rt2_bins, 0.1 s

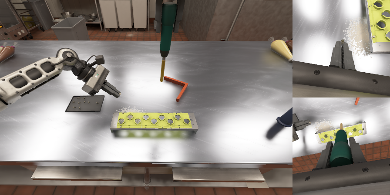R 484 -53 329, 1 0 -100, 0 -100 0, 34. L 510 122 69, -3 -69 -72, -97 20 -15, 2. Base. Head 0 45. Camera 122 0 436, 71 0 -71, 0 -100 0

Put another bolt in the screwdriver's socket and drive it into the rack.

0 128 130 129 128 128 128 198 124 111 133 100 137 132 245 128 128 128 128 128
